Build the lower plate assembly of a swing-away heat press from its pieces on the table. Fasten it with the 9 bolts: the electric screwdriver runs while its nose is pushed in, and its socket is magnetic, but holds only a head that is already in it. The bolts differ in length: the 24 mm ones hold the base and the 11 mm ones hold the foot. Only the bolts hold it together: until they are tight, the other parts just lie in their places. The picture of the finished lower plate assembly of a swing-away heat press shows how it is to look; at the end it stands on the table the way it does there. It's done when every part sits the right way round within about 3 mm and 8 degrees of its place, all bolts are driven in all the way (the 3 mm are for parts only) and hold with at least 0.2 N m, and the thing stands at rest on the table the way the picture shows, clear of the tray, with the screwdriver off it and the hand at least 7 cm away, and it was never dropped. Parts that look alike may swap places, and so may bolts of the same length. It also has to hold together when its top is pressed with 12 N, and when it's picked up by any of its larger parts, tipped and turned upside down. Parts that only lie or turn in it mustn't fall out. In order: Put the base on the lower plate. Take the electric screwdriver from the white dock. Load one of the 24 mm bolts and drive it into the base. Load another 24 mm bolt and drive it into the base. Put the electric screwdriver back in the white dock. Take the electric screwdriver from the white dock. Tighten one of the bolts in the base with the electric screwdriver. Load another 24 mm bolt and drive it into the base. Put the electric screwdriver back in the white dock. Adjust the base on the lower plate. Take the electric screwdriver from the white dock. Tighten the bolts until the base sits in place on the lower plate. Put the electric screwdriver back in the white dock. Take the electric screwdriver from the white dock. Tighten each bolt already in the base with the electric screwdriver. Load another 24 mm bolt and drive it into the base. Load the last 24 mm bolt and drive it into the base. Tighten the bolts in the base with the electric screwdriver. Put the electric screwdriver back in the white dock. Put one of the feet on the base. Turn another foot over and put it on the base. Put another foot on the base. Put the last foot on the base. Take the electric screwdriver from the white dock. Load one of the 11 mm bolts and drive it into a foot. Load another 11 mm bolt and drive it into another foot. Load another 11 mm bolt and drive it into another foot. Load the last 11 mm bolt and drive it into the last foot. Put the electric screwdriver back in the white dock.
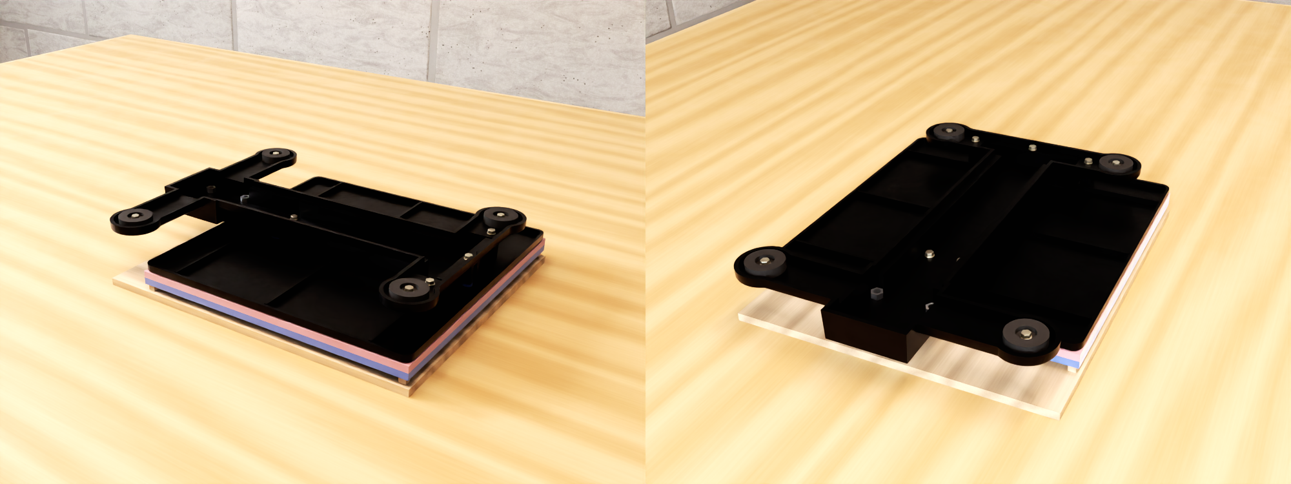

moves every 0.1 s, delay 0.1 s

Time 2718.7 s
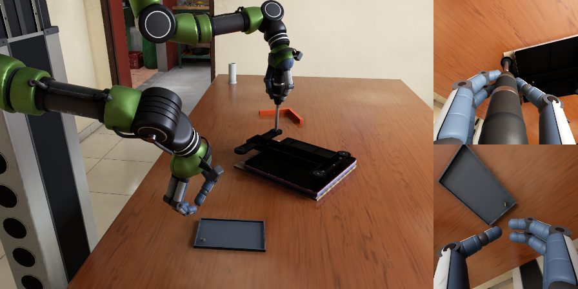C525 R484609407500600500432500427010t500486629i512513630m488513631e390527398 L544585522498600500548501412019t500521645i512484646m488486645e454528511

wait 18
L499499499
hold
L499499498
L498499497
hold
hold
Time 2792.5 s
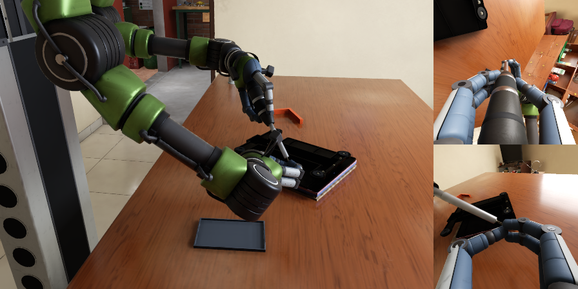C525 R537597427567534566566515426000t500495630i512504631m488504631e446525390 L525573449534568435533427440019t500520645i512484646m488486645e416528508

hold
hold
hold
hold
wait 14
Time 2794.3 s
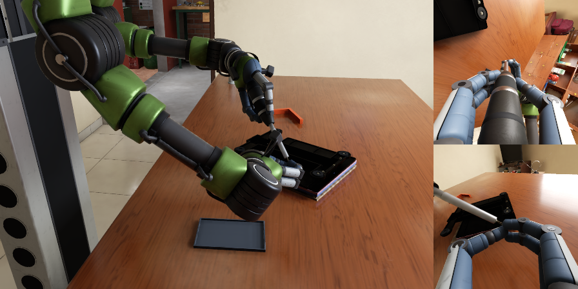C525 R537597427567534566566515426000t500495630i512504631m488504631e446525390 L525573449534568435533427440019t500520645i512484646m488486645e416528508

Lm500521490
hold
hold
hold
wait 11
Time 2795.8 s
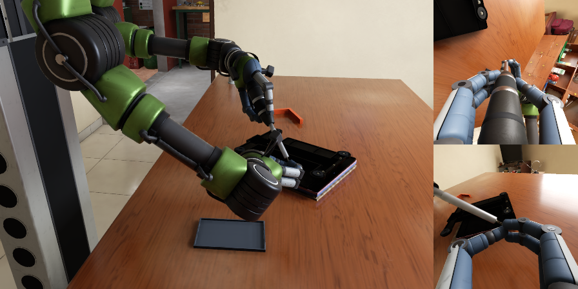C525 R537597427567534566566515426000t500495630i512504631m488504631e446525390 L525573449534568435533427440019t500520645i512484646m488486645e416528508

hold
hold
hold
hold
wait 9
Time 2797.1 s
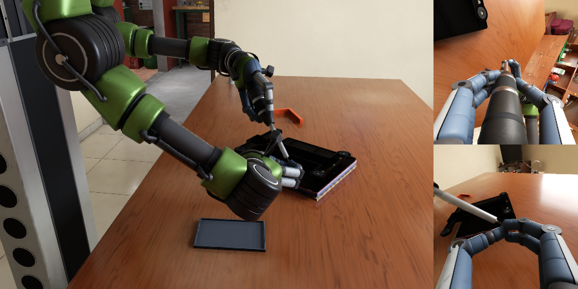C525 R537597427567534566566515426000t500495630i512504631m488504631e446525390 L525573449534568435533427440019t500520645i512484646m488486645e416528508

hold
hold
hold
hold
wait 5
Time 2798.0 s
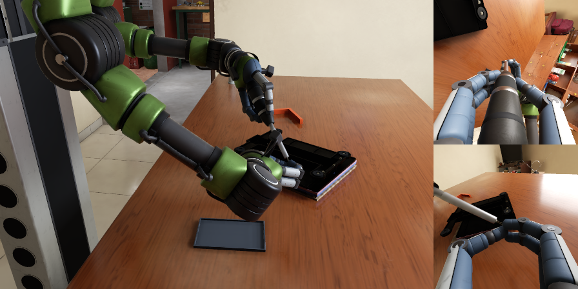C525 R537597427567534566566515426000t500495630i512504631m488504631e446525390 L525573449534568435533427440019t500520645i512484646m488486645e416528508

hold
hold
hold
hold
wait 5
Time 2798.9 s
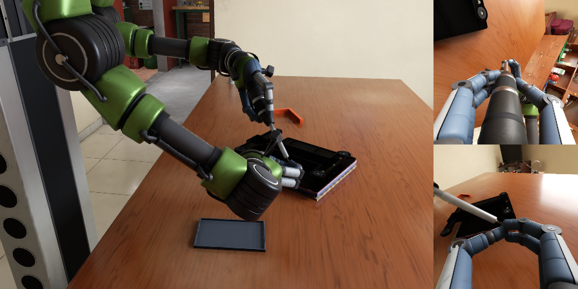C525 R537597427567534566566515426000t500495630i512504631m488504631e446525390 L525573449534568435533427440019t500520645i512484646m488486645e416528508

hold
hold
hold
hold
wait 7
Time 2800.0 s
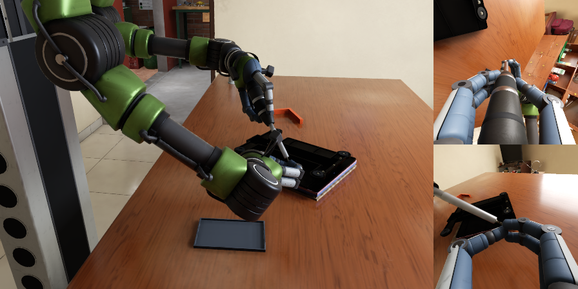C525 R537597427567534566566515426000t500495630i512504631m488504631e446525390 L525573449534568435533427440019t500520645i512484646m488486645e416528508

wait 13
Rt500498500i500502500m500502500
Rt500495500i500505500m500504500
Rt500495500i500505500m500505500
Rt500496500i500504500
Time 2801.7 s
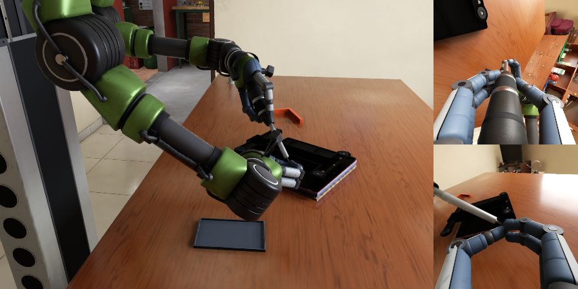C525 R537597427567534566566515426000t500491630i512507631m488507631e446525390 L525573449534568435533427440019t500520645i512484646m488486645e416528508

hold
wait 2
Rt500498500i500502500m500502499 L498498501
hold
R498499499t500497500i500503500m500503500 L498497502
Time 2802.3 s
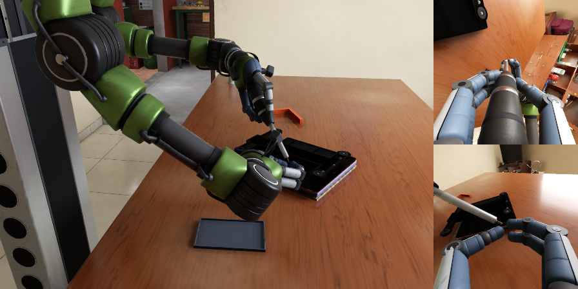C525 R537597427567534566566515426005t500488630i512511631m488511630e446525390 L524573449534568435533427440019t500520645i512484646m488486645e416528508

R497498497 L498496503
R494497494i500502500 L499494504
R492496491m500501500 L502493506
R488495487 L507492507
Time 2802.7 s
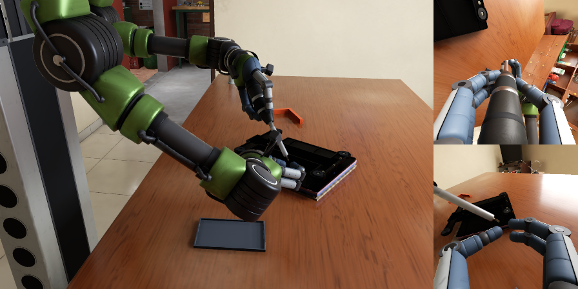C525 R536596426567534566566515426009t500486630i512513631m488513631e444526390 L524571450534568435533427441019t500520645i512484646m488486645e416528508

R485494481500502500500 L515491509
R482493474499504501500 L520491510501501500500
R479492464498507501500 L521492513504503500500
R477491456497511502500 L516493518508505499500
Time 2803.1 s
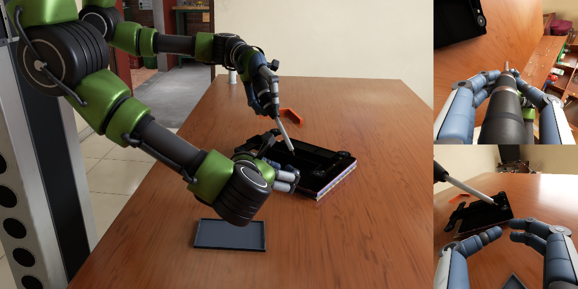C525 R531594419568535564563515424010t500486630i512513631m488513631e436528390 L530569453534569435532427440019t500520645i512484646m488486645e420529506

R474490447496515502500 L507495525513508499500
R472488442496518504500 L496497531519511499500
R471487438496521505500 L485499538525515501500
R471487437496522506500 L477501541529517502500
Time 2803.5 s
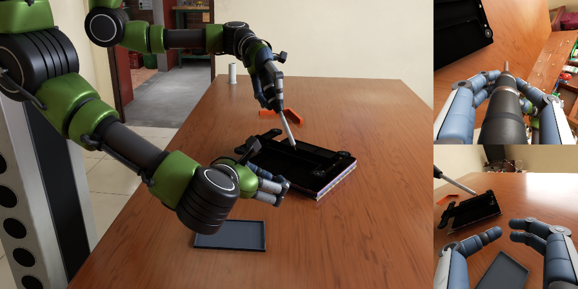C525 R523591401577540550549513414010t500486630i512513631m488513631e422530393 L530569461528578445525438425019t500520645i512484646m488486645e424529505

R471487436497524507500 L473502544532518505500
R472487435498524508500 L472503544533518507500
R472488435498525509500 L472502543533517510500
R472488435499525509500 L474503539532516511500
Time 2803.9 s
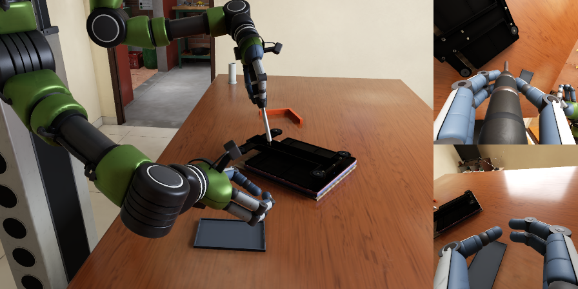C525 R515588380583548529525514404010t500486630i512513631m488513631e413530399 L522570475515594470511468406018t500520645i512484646m488486645e426530504

R472488436499525509500 L476506534529513511500
R472488436500524509500 L480509528524511510500
R473488435501524509500 L485514521518508509500
R473489435501523509500 L490517514512505506500
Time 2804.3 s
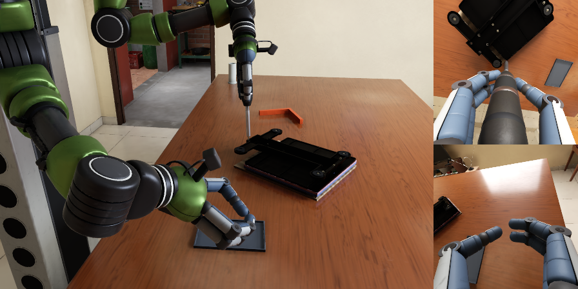C525 R507584360582556507499515401010t500486630i512513631m488513631e411530404 L515573485502600495501495400018t500520645i512484646m488486645e429530505

R473489435501523508500 L493519508507503504500
R475489439501521508500 L496517504
R477489445502519507500 L498513502
R481491456502515506500 L499509501
